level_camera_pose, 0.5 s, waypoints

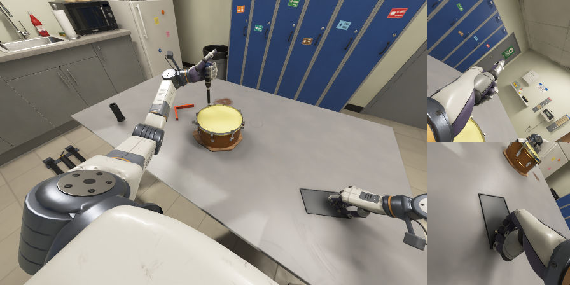R 465 563 174, 0 100 0, -68 0 73, 0, tips 18 39 104, 19 55 105, 6 43 68, -10 40 60, -21 40 54. L 21 242 642, 84 -10 -54, -52 16 -84, 0, tips 66 -95 80, 22 -36 67, 5 -33 65, -11 -31 64, -27 -37 69. Base. Head 32 48. Camera 560, 0 74 67, 100 0 0
R616641293500600500432500573000t500500500i500500500m500500500r500500500l500500500 L505561410584490446448516416000t500500500i500500500m500500500r500500500l500500500 B500500500 E500500

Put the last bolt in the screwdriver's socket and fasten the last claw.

R616641294500600500432500573000t500501500i500500501m500501498r499502499l500500498 L505560410584491446448516416000t499499500i500500497m500496495r500497494l500499498
